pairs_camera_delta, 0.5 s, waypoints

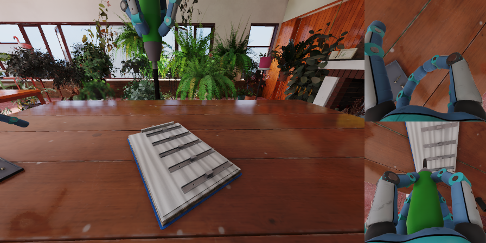R -53 -163 214, 0 90 43, 93 15 -32, 27, tips 0 -21 122, 20 0 122, 0 20 122, -21 0 122. L -376 53 228, 49 67 55, 87 -39 -29, 0, tips 0 6 111, 75 0 122, 0 -5 111, -76 0 122. Base. Head -24 25. Camera 248, 0 -91 -42

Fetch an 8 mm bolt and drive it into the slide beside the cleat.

R: position x=-73 y=-3 z=-37 rotation rx=+0.4 ry=+0.0 rz=+0.0 grip=-15 thumb thumb_x=+0 thumb_y=+31 thumb_z=-21 index index_x=-39 index_y=+4 index_z=-31 middle middle_x=+1 middle_y=-43 middle_z=-41 ring ring_x=+38 ring_y=+5 ring_z=-28 | L: position x=+63 y=-17 z=+1 rotation rx=-13.2 ry=-11.6 rz=-34.2 thumb thumb_x=+0 thumb_y=-6 thumb_z=-5 index index_x=+1 index_y=+0 index_z=+0 middle middle_x=+0 middle_y=+10 middle_z=-7 ring ring_x=+0 ring_y=+0 ring_z=+0 | base forward=+0 left=+0 turn_left=+0.0 | head pan=-0.2 tilt=+0.0
